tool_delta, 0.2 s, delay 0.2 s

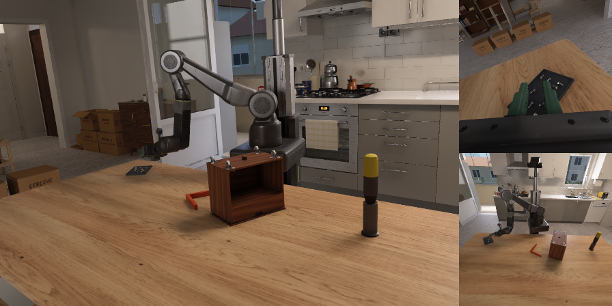R -446 418 1840, -67 35 66, 74 22 63, 22. Base. Camera 503, -2 23 97, 100 7 0

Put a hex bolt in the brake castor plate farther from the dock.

R477513537507493474500 B500500500
